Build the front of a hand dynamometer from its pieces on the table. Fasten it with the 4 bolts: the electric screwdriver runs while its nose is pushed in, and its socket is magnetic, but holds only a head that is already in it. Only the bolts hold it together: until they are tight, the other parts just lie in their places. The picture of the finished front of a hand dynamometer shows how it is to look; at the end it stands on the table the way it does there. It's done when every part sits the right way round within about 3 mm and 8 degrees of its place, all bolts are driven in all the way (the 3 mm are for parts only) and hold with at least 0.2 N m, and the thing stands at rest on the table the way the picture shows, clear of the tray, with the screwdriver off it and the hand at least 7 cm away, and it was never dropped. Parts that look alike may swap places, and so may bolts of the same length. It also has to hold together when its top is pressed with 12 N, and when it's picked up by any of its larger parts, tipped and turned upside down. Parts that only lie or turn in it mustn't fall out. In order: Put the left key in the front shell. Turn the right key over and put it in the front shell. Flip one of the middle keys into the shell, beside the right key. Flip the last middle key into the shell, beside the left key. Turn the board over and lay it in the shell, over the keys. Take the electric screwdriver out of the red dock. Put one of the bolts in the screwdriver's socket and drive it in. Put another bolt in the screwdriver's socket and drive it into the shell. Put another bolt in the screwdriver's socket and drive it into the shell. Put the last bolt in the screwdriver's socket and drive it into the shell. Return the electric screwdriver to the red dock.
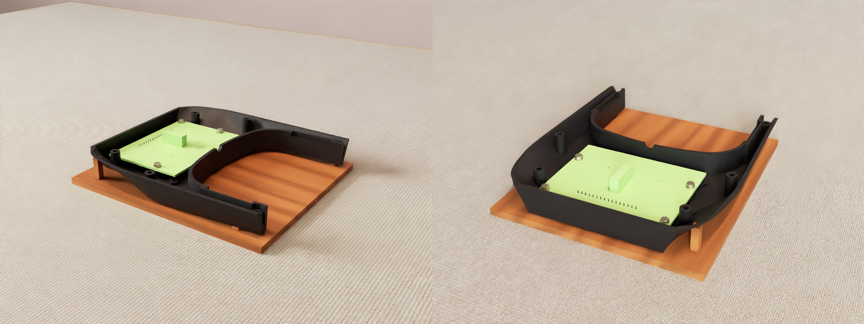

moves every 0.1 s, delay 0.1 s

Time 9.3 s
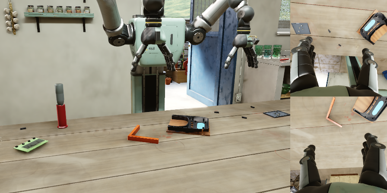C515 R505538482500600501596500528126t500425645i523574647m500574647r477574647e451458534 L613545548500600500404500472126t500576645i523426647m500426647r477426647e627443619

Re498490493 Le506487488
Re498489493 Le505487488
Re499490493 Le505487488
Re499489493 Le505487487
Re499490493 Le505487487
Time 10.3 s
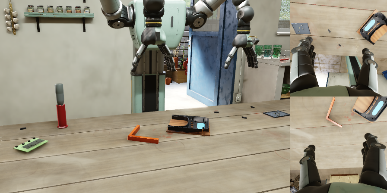C515 R505538482500600501596500528126t500425645i523574647m500574647r477574647e448446527 L612545548500600501404500472126t500576645i523426647m500426647r477426647e632429608

Le502492490
R499498501 Le501493490
L499498501
Re502495497 Le501495492
hold
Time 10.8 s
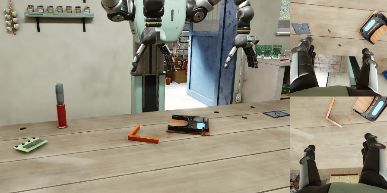C515 R505538482500600501596500528126t500425645i523574647m500574647r477574647e448442525 L612545548500600500404500472126t500576645i523426647m500426647r477426647e633425604

R500497501 Le501495492
hold
hold
hold
hold
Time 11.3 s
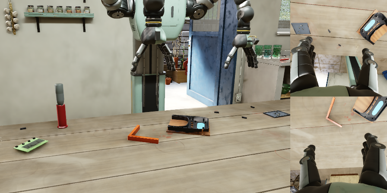C515 R505538482500600501596500528126t500425645i523574647m500574647r477574647e449440525 L612545548500600500404500472126t500576645i523426647m500426647r477426647e634423602

hold
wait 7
L501498501
L503497502499498500500
L507496502499495499500
L511495503499493499500
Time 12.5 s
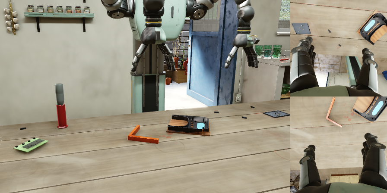C515 R505538482500600501596500528126t500425645i523574647m500574647r477574647e448440525 L613545548500600500404500471126t500576645i523426647m500426647r477426647e635423603

L516494504499490499500e503497507
L520493505498488499500
L523492507497485498500e504497514
L525492509497483498500
L527490511497481499500e506498520
